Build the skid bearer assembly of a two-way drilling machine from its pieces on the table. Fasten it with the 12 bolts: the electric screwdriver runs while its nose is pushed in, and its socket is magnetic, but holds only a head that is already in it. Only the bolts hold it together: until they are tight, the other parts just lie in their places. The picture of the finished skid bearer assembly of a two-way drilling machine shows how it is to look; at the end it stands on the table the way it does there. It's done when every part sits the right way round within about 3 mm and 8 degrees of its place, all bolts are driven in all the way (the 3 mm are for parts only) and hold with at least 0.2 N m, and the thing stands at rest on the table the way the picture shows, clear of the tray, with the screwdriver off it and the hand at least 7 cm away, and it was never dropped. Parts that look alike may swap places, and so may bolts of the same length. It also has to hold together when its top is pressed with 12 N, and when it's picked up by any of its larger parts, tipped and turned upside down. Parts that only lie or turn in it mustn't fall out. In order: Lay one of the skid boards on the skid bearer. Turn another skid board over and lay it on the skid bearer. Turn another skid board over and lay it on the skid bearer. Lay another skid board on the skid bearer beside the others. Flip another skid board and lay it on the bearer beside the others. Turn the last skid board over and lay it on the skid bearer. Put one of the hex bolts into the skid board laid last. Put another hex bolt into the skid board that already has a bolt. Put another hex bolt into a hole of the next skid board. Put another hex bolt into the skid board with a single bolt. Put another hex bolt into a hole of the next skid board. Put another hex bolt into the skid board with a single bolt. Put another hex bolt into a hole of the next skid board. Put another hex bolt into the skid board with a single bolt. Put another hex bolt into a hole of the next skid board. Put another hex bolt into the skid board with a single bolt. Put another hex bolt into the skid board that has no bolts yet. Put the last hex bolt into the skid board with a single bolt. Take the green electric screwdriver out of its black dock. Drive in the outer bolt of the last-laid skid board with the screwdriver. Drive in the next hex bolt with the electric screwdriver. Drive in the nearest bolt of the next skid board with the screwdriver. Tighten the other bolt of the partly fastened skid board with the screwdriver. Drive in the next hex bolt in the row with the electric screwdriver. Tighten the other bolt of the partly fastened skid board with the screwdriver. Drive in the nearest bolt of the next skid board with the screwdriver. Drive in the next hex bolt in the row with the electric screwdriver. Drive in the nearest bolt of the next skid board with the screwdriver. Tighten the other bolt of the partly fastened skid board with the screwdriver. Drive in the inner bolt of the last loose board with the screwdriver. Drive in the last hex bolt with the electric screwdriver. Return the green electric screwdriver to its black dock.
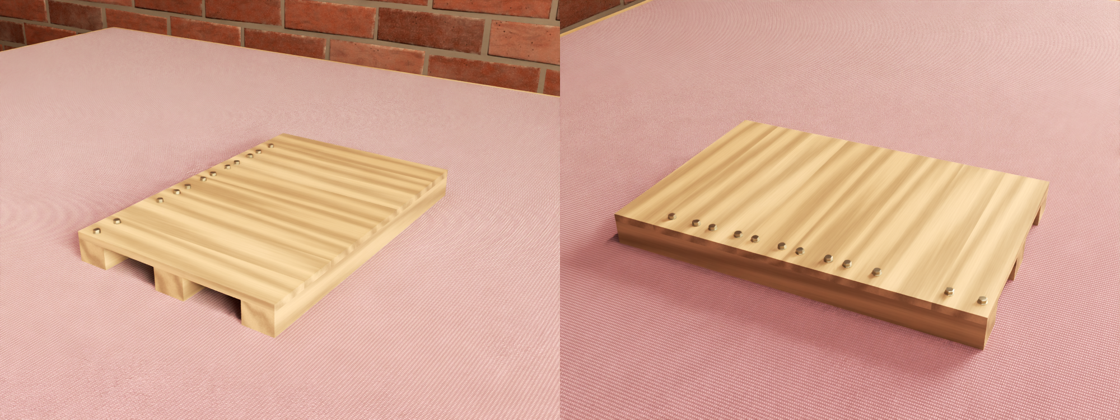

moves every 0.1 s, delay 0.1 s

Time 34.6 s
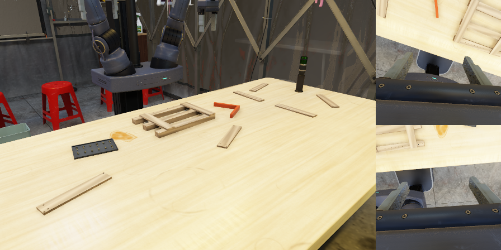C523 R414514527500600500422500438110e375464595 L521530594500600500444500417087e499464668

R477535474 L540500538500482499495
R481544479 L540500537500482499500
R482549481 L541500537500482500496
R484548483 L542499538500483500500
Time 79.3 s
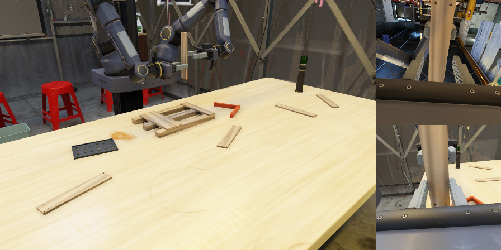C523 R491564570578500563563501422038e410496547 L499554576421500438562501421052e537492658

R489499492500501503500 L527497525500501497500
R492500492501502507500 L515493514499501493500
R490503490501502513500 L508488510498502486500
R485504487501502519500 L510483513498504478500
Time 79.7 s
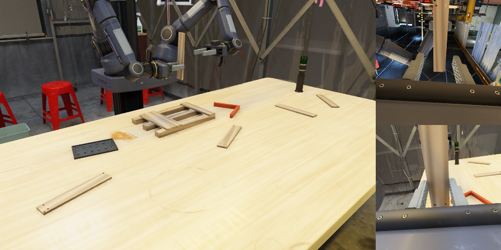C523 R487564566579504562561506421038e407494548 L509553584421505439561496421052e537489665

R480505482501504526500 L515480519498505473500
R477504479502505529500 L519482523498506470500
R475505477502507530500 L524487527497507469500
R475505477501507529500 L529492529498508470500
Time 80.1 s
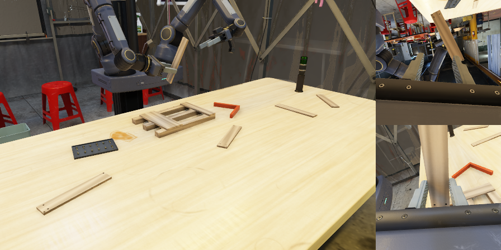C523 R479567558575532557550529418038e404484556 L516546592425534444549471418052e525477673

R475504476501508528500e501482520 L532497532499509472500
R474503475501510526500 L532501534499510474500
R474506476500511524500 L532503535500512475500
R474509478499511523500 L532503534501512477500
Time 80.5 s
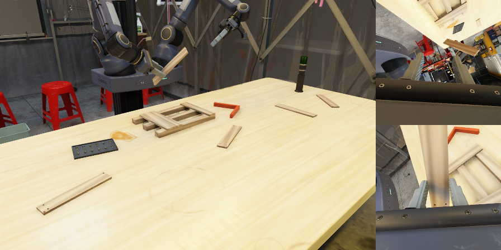C523 R468569548564559549524545414038e404477564 L530545605436560452522454414052e518472680

R477514481499512522500 L534503535501513477500
R480520483498513522500 L534503536502514478500
R483525485497513521500 L533502535503515479500
R483528485496514521500e522502504 L532502534504516479500
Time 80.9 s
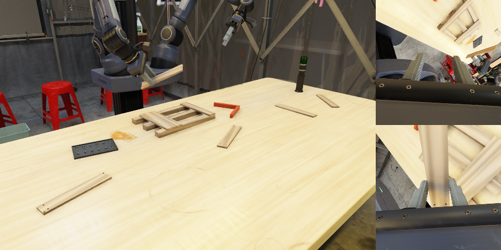C523 R459576539550578537493547412038e406474568 L544546620451579464490454412052e514470683

R483531485495516521500 L533502535505518478500
R484531484494518521500 L534502535506519478500
R484530484493519521500 L534502535507521479500
R483529485492520520500 L534501535509522479500
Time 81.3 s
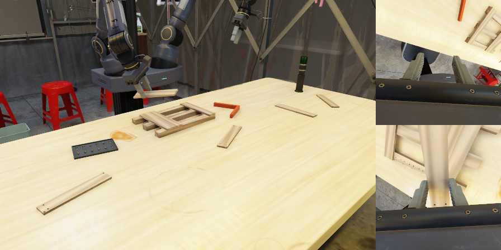C523 R453589533531593522459533415038e415476569 L559547634471594480454468417052e512469685

R484528486491521519500 L532500532509521480500
R486527488491520518500 L527500528508519483500
R488525490492516515500e543519510 L521500522507515486500
R490521492494512511500 L514500515505510491500
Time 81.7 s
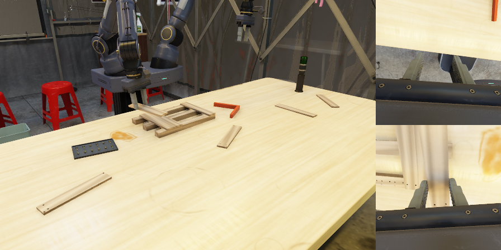C523 R447601527508600505430509429038e430480572 L572548647494600497426493433052e511468687

R493517496496507506500 L506499508502505495500
R496514499498503503500 L501499503501502498500
R498510501
R499506501
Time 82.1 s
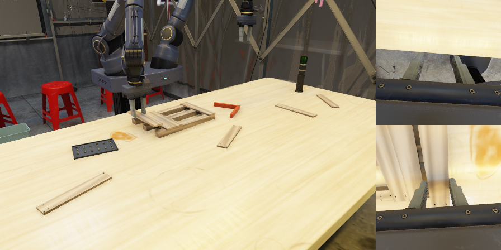C523 R444608525500600499424499435038e441486573 L575548650500600501422500438052e510468687

L499499500
hold
hold
hold
hold
hold
R499500500
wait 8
R500500501
R503501500
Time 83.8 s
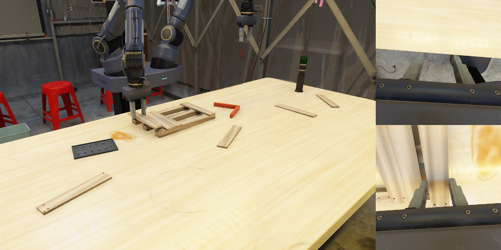C523 R444609525500600500424499435038e441487572 L575548650500600501422500438052e510468687

R505503500
R508504500
R507505500500501499500
R505505500
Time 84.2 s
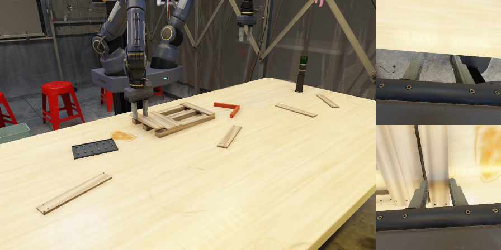C523 R447610525500600500424499435038e443489572 L575548650500600501422500438052e510468687

R502504500
R501502501
R500501501
R500500502
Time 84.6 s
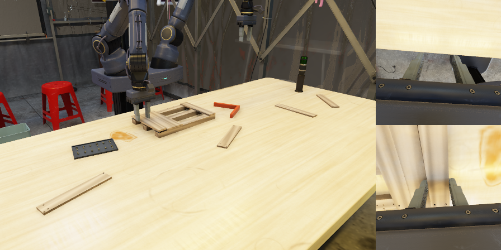C523 R448612525500600500423500436038e443490572 L575548650500600501422500438052e510468687

R500500502
R500500501
R500501501
hold
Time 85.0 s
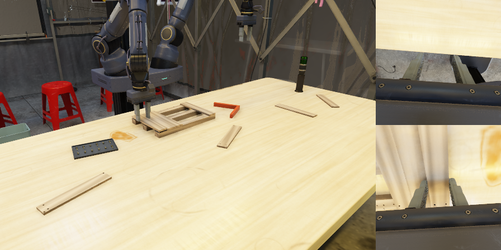C523 R449612526500600499424500435038e444490572 L575548650500600501422500438052e510468687

hold
hold
hold
R500499501
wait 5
R500499501500500500514
R500499501500500500510
hold
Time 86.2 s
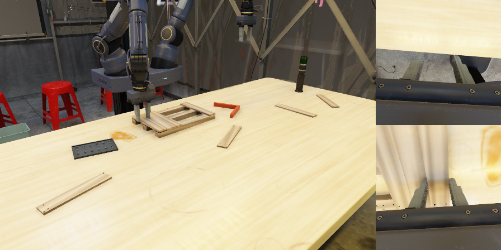C523 R449613526500600499424500435038e444490572 L575548650500600501422500438052e510468687

hold
hold
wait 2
R499498500
R499495500
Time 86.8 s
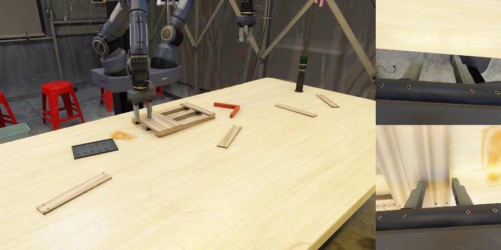C523 R449613526500600500424500435048e444490572 L575548650500600501422500438052e510468687

R498489501
R497484502
R497479502
R497477503
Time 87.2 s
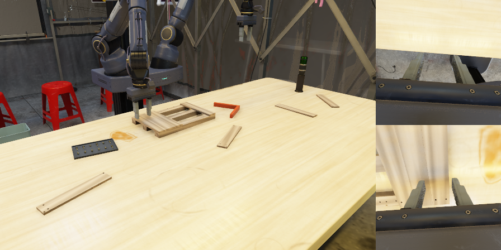C523 R449609526500600499424500435048e443488574 L575548650500600501422500438052e510468687

R498481503
R498487502
hold
hold
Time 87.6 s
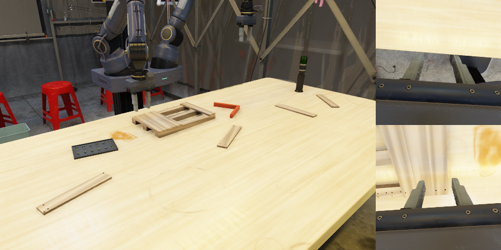C523 R448601527500600499424500435048e440483578 L575548650500600501422500438052e510468687

hold
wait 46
R499498500 L499498501
R499496500 L499497501
R499493500 L499495499
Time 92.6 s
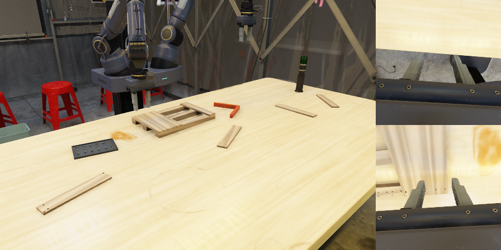C523 R448601527500600500424500435048e440483578 L575548650500600501422500438052e510468687

R499489501 L498492494500501500500
R498483500 L497491485500503500500
R495476498e494490510 L497492474500506500500
R490468496 L498494464500508500500
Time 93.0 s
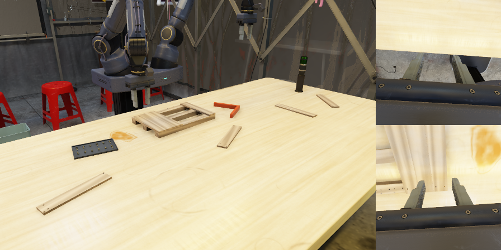C523 R448596527500600499424500435048e438480580 L575545647500600501421500439052e510468687

R487460495 L498496455500509500500
R484455494501501500500 L498498450500510499500
R481451493 L497500447499511499500
R480449493e478484514 L498504448499511500500
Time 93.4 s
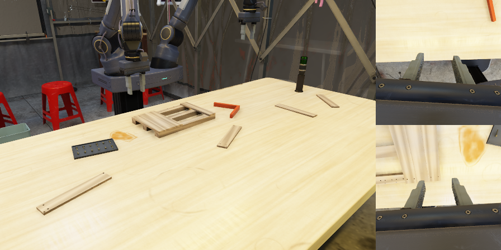C523 R443581525500600500423500436048e431473586 L574544629500600501414500450052e516470679

R480450495 L499508453500511500500
R479451495 L500516457500511500500
R475455492 L499525463499511500500
R470462489500501500500 L498535469499511500500
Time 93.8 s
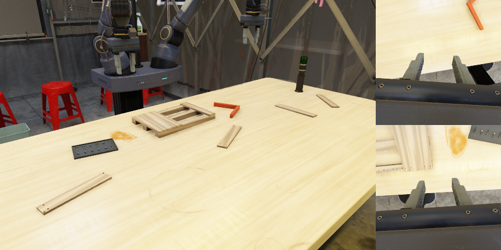C523 R435560522500600500423500436048e421467591 L574547609500600501407500464052e523476667

R464474488e483497497 L498542474500511499500
R458486486 L498546477500511499500
R452494483 L499549477499512500500
R452499482500501501500 L499549478499511500500
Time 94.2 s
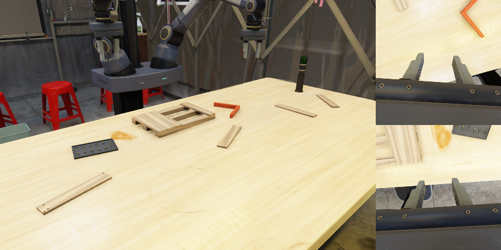C523 R421548517500600500423500437048e412464591 L573564597500600501402500480052e529483657

R457500485 L498549478499511499500
R466500489 L498546479500510499500
R476499492500500500500 L499540483500509500500
R485499495 L500532486499508500500
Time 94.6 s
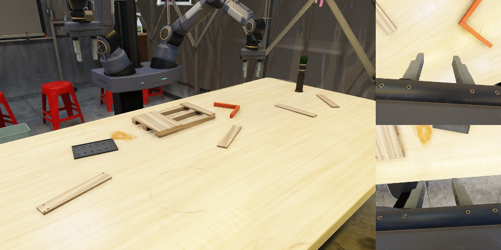C523 R403548511500600500422500437048e406465585 L573585587500600501400500496052e534494647

R494499499 L500521491499505500500
L499512495500503500500
hold
L500500500
